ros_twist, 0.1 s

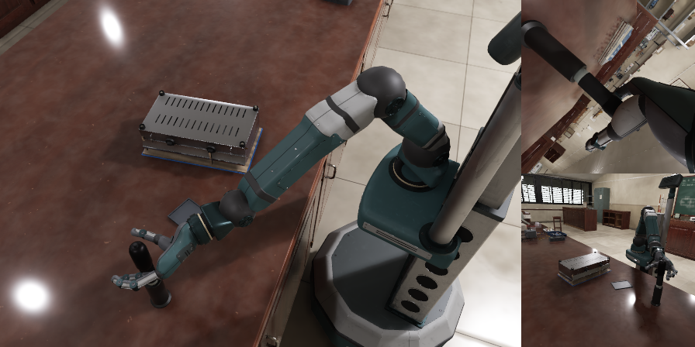R 459 646 182, 91 40 -13, -41 91 -9, 88, tips 15 -6 125, 21 96 127, 4 99 126. Base. Camera 13 847 944, 34 -53 -78, -84 -53 -1

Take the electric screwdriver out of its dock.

twist: {linear: {x: 0.086, y: 0.026, z: -0.001}, angular: {x: 0.02, y: -0.03, z: -0.06}}
gripper: {position: 0.088}
thumb: {thumb_x: 0.000, thumb_y: 0.000, thumb_z: 0.000}
index: {index_x: 0.000, index_y: 0.000, index_z: 0.000}
middle: {middle_x: 0.000, middle_y: 0.000, middle_z: 0.000}
cmd_vel: {linear: {x: 0.000, y: 0.000}, angular: {z: 0.00}}
